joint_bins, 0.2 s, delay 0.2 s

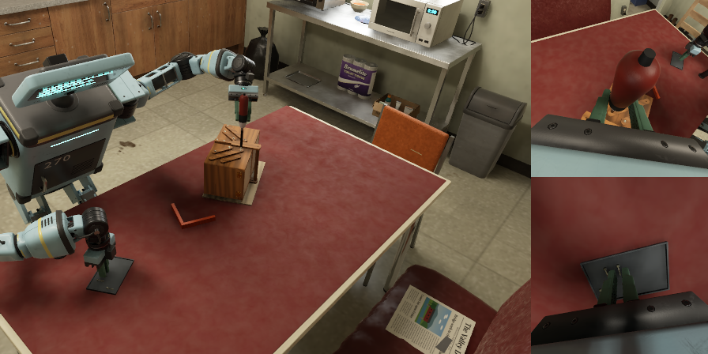R joints 91 31 -69 102 66 -100 33, 493 -132 25, 0 0 -100, -53 85 0, 11. L joints 91 104 -45 95 133 -73 -48, 434 531 324, 53 -50 -68, -68 -73 0, 33. Torso joints 360. Base. Camera 1482 -586 1174, -51 63 -59, 73 68 8

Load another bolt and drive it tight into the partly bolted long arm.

128 128 128 128 127 128 128 25 128 129 127 128 129 128 127 52 128 128 128 128
